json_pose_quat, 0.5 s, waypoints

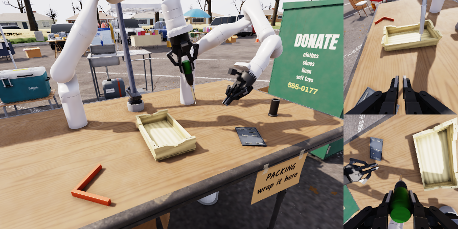R 379 154 304, 0 27 -96, -29 -92 -26, 33. L 451 328 145, 0 -73 -69, -99 10 -10, 8. Camera 1073 -218 460, -83 35 -43, 41 91 -4
{"right": {"position": [0.379, 0.154, 0.304], "rotation": [0.134, -0.980, 0.145, 0.022], "gripper": 0.033}, "left": {"position": [0.451, 0.328, 0.145], "rotation": [0.260, 0.602, -0.694, 0.297], "gripper": 0.008}}

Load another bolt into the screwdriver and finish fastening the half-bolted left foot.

{"right": {"position": [0.291, 0.047, 0.285], "rotation": [0.054, -0.997, 0.056, 0.002], "gripper": 0.000}, "left": {"position": [0.522, 0.350, 0.093], "rotation": [0.064, 0.525, -0.842, 0.109], "gripper": 0.009}}
